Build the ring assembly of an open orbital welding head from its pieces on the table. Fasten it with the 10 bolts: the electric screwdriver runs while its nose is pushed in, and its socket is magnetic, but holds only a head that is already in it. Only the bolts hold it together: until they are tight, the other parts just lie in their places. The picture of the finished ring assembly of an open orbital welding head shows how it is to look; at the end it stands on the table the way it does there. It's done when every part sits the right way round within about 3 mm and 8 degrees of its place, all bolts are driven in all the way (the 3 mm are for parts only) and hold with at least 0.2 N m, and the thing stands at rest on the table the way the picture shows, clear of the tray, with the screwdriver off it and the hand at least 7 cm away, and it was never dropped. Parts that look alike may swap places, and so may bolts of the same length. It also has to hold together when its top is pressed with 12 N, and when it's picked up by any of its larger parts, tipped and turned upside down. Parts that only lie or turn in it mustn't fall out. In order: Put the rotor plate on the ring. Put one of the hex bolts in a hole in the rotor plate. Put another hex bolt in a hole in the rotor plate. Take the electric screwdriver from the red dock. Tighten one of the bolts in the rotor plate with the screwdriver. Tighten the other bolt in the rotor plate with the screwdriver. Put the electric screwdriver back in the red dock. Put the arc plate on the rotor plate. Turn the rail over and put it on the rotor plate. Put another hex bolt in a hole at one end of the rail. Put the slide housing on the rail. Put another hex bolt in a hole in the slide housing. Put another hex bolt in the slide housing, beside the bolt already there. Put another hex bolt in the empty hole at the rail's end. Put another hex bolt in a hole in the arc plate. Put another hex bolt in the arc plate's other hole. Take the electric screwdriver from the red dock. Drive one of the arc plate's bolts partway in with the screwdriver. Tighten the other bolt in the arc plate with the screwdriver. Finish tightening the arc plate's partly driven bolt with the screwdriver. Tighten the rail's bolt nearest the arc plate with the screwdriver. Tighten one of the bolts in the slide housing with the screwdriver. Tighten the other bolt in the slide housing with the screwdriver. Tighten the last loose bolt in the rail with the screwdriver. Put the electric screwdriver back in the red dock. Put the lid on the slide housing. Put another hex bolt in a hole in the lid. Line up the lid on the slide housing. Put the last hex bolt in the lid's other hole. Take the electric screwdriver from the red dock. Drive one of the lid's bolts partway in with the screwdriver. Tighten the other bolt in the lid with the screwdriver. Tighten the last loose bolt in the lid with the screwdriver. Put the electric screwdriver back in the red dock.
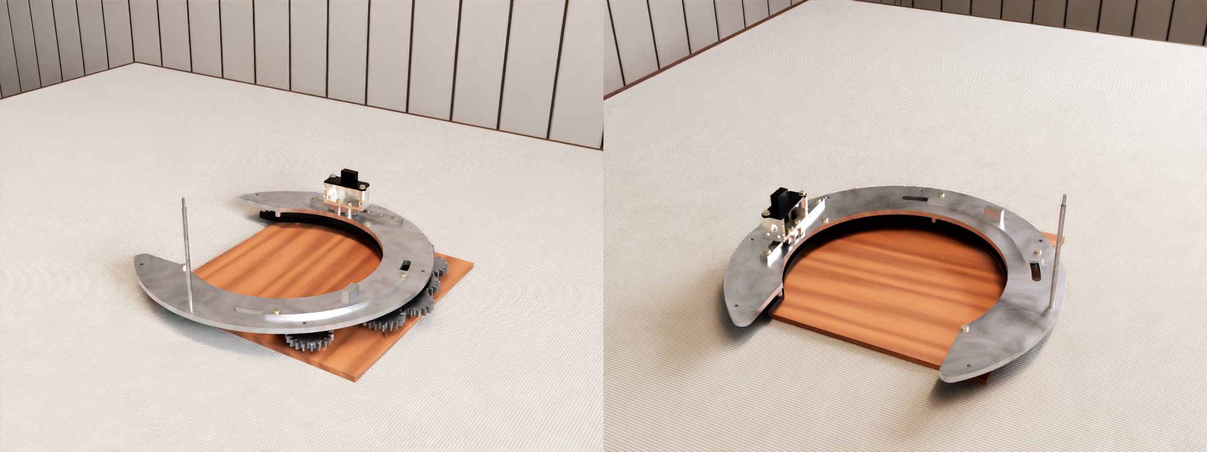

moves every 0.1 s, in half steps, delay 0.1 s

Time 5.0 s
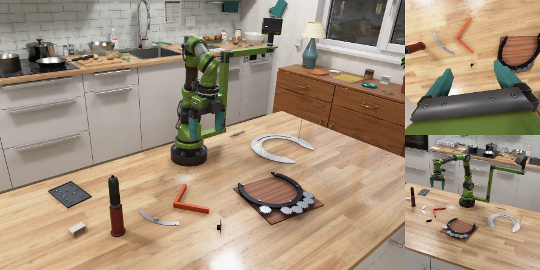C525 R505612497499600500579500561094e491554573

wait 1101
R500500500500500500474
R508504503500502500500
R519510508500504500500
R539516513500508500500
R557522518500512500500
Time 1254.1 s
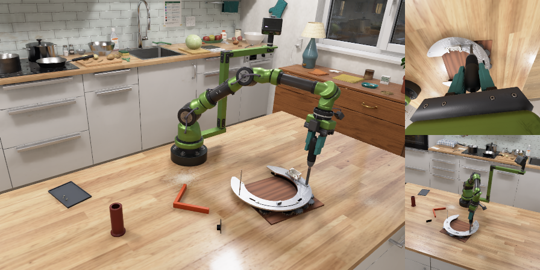C525 R604638522488599491560500420031e545581568

hold
hold
hold
hold
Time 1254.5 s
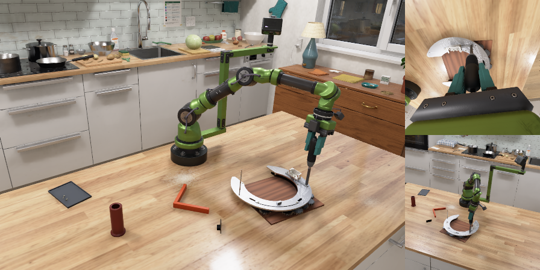C525 R604638522488599491560500420031e545581568

hold
hold
hold
hold
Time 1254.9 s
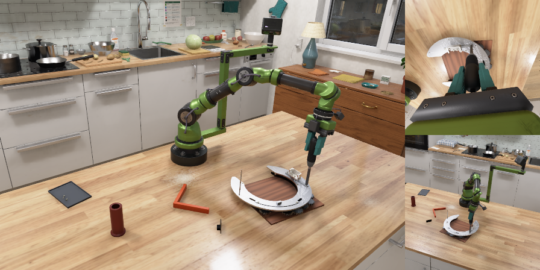C525 R604638522488599491560500420031e545581568

hold
hold
hold
hold
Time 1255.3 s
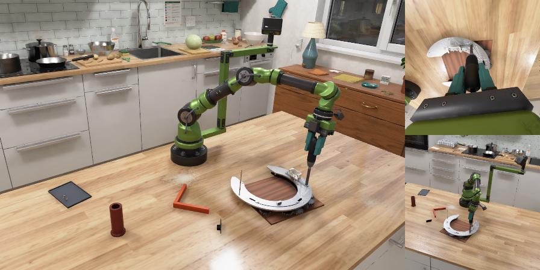C525 R604639522488599491560500420031e545581568

Re505502508
hold
hold
hold
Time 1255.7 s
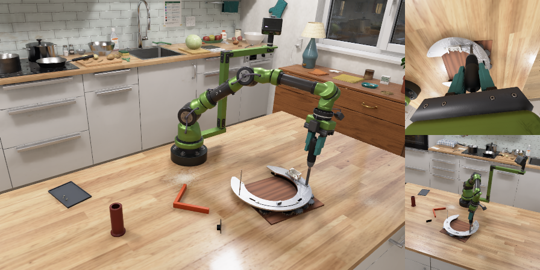C525 R604639522488599491560500420031e545582569

R500508500
hold
hold
hold
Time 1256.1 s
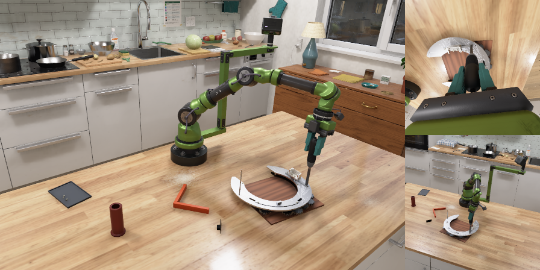C525 R604639522488599491560500420031e545582569

hold
R500508500
hold
hold
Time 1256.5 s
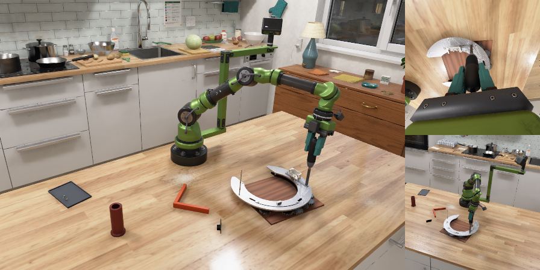C525 R604639522488599491560500420031e545582569

hold
hold
hold
hold
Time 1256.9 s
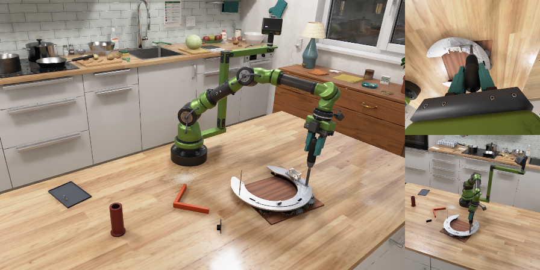C525 R604639522488599491560500420031e545582569

R500508500
hold
hold
hold
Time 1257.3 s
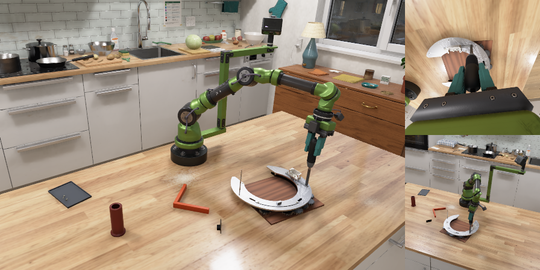C525 R604639522488599491560500420031e545582569

hold
hold
hold
hold
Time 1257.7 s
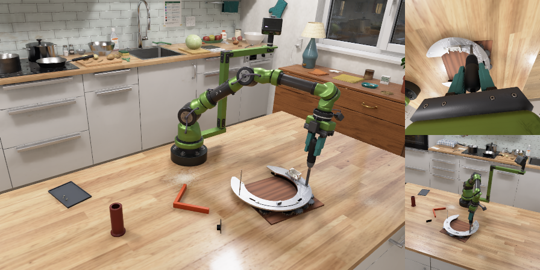C525 R604639522488599491560500420031e545582569

R500508500
hold
hold
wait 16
R500504500
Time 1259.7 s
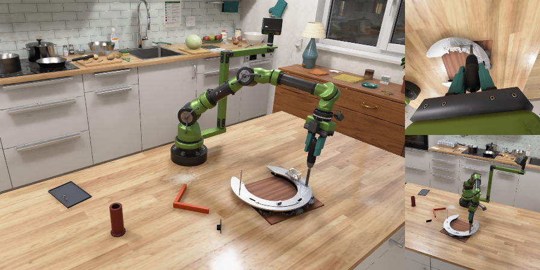C525 R604639522488599491560500420031e545582569

R500500500
R500490500
R500478500
R498460502
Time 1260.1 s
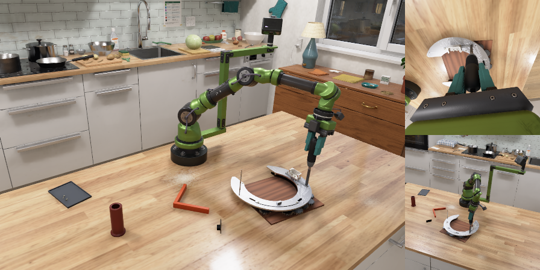C525 R604638522488599491560500420031e545582569

R496448506
R487450517
R471460536
R462470549498500500500
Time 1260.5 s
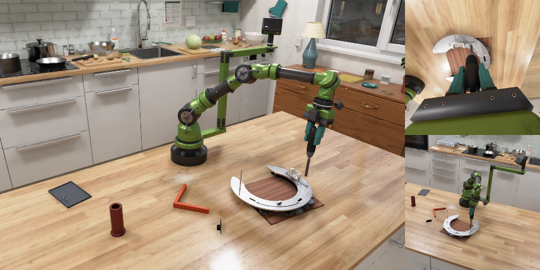C525 R602628525488599491560500420031e544579570

R460472549
R467484542
R478508528
R489526517
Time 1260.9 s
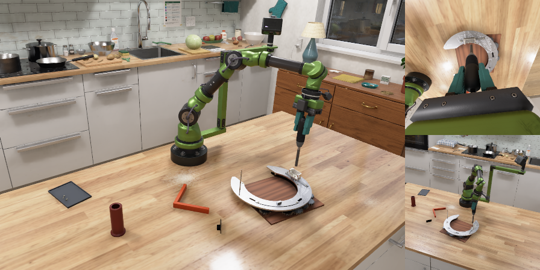C525 R594624535488599490560499420031e534568579

R495532508
R500528502
R500520500
R500510500
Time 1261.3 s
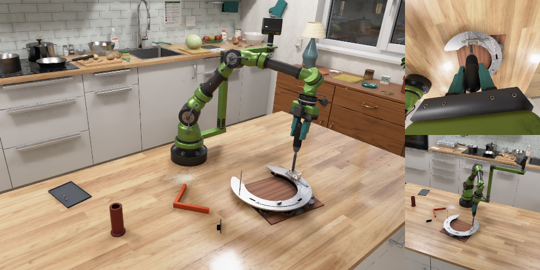C525 R593631536488599491560500420031e533567580

R500502500
hold
hold
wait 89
R500504500
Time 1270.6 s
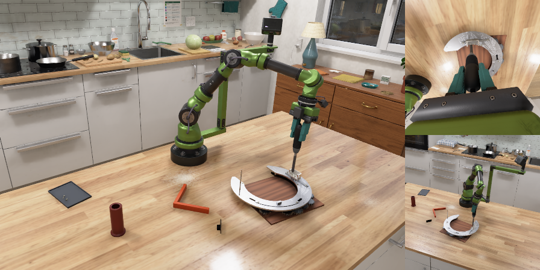C525 R593632536488599490560500420031e533567580

R500508502
R500510502
R502510500
R500512500
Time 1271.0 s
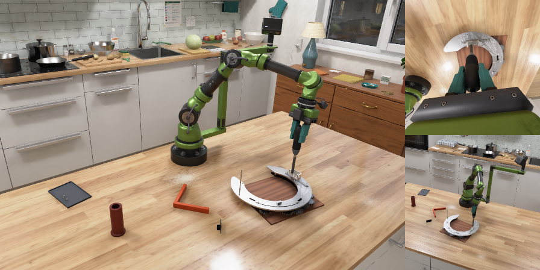C525 R593634536488599490560500420031e533567580

R500512500
R500510500
R500512500
R500512500
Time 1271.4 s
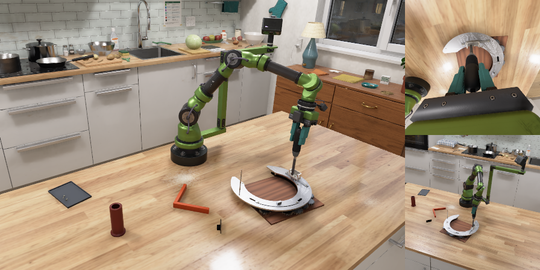C525 R593636536488599490560499420031e533568580

R500510500
hold
R498510500
hold
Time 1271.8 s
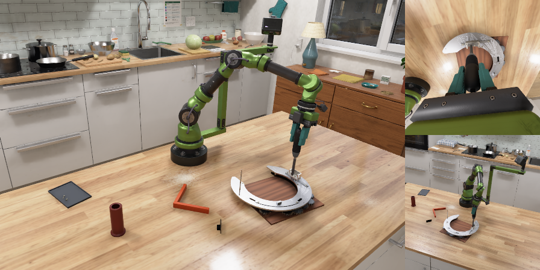C525 R593636536488599490560500420031e533568580

R500510500
hold
hold
hold
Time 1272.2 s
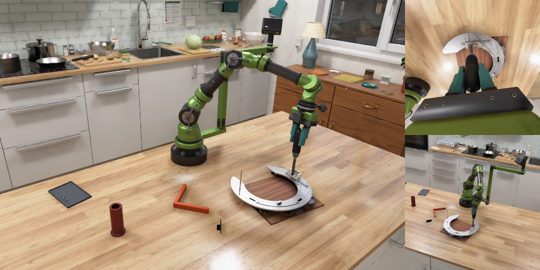C525 R593637536488599490560500420031e533568580

hold
hold
R500510500
hold
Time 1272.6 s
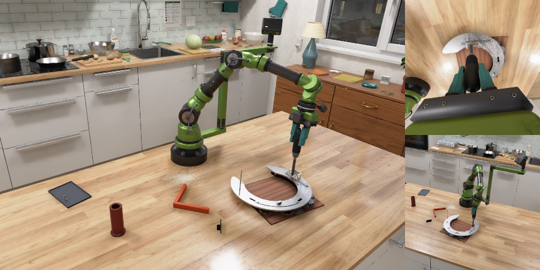C525 R593637536488599490560500420031e533568580

hold
R500510500
hold
hold
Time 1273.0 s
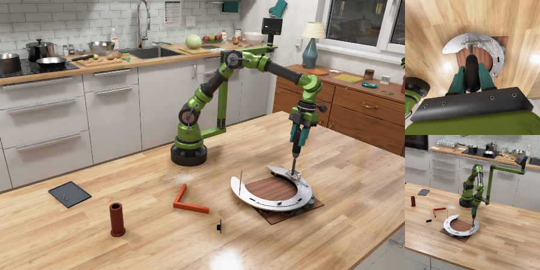C525 R593637536488599491560500420031e534568580

hold
R500510500
hold
hold
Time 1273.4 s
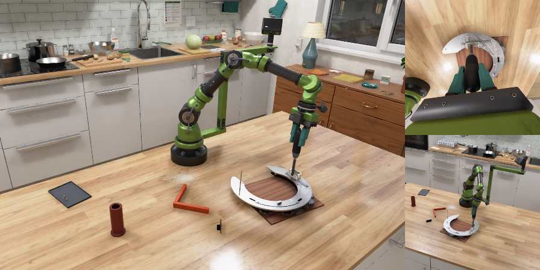C525 R593637536488599491560500420031e534568580

hold
hold
hold
hold
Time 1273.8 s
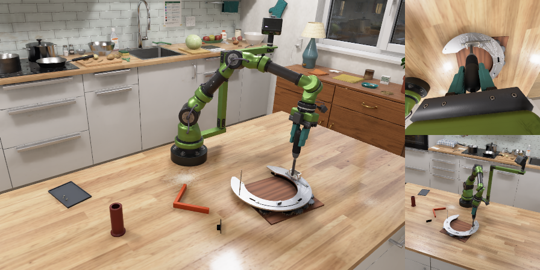C525 R593637536488599491560500420031e534568580

hold
hold
R500510500
hold
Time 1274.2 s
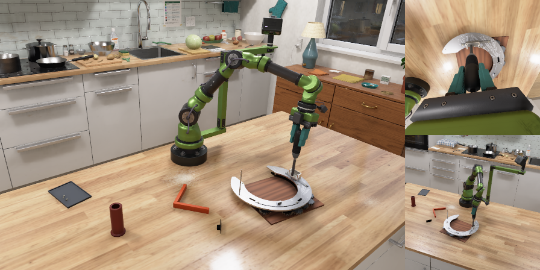C525 R593637536488599491560500420031e534568580

hold
hold
R500510500
hold
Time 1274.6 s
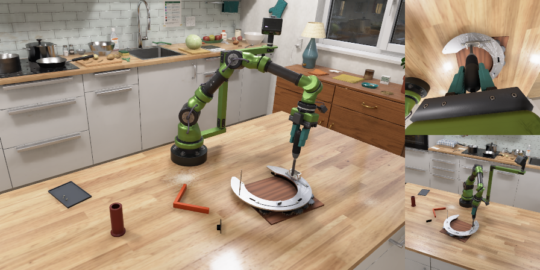C525 R593637536488599491560500420031e534568580

hold
hold
R500510500
hold
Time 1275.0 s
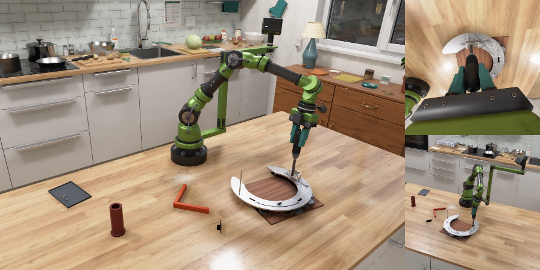C525 R593638536488599491560500420031e534568580

hold
hold
hold
hold
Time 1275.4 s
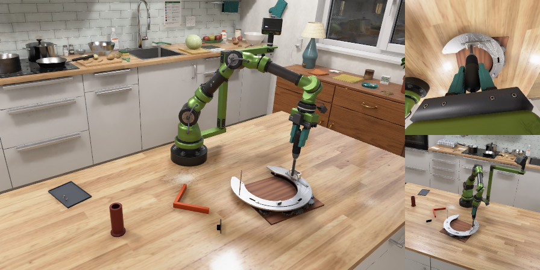C525 R593638536488599491560500420031e534568580

hold
hold
hold
hold
